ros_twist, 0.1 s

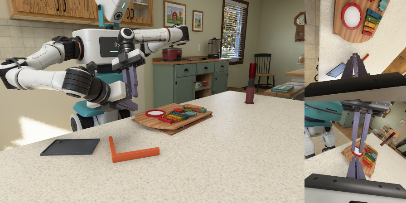R 469 -151 92, -27 84 -47, 82 46 34, 2. L 444 -138 132, 49 -27 -83, 82 46 34, 15. Base. Camera 1026 -543 283, -73 63 -25, 66 75 -2

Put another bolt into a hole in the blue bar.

right_twist: {linear: {x: -0.005, y: 0.012, z: -0.006}, angular: {x: 0.00, y: 0.00, z: 0.00}}
right_gripper: {position: 0.003}
left_twist: {linear: {x: 0.000, y: 0.000, z: 0.000}, angular: {x: 0.00, y: 0.00, z: 0.00}}
left_gripper: {position: 0.016}
cmd_vel: {linear: {x: 0.000, y: 0.000}, angular: {z: 0.00}}
